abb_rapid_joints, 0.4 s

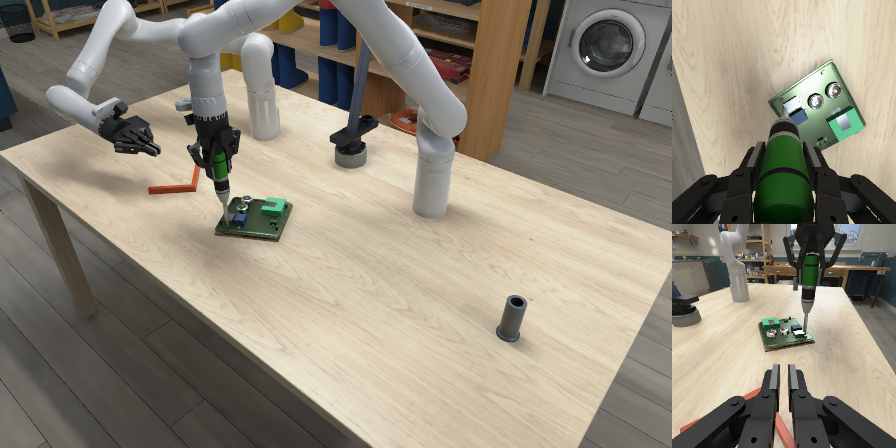R joints -52 79 -53 77 -10 83 121, 492 -302 139, -24 94 -24, 97 25 0, 8. L joints 28 39 -20 76 13 68 44, 484 -11 192, 0 0 -100, -100 4 -1, 39. Camera 1103 897 831, -60 -52 -61, -66 75 0
T_ROB_R: MoveAbsJ [-52.3,78.7,-53.5,76.8,-10.1,82.9,120.8], vmax, fine, tool0;
T_ROB_R: g_MoveTo 8.0;
T_ROB_L: MoveAbsJ [27.6,38.5,-20.1,75.7,13.3,67.5,43.7], vmax, fine, tool0;
T_ROB_L: g_MoveTo 39.3;

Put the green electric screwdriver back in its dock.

T_ROB_R: g_MoveTo 9.0;
T_ROB_L: MoveAbsJ [27.5,38.0,-20.2,74.7,13.1,69.0,44.0], vmax, fine, tool0;
T_ROB_L: g_MoveTo 29.7;
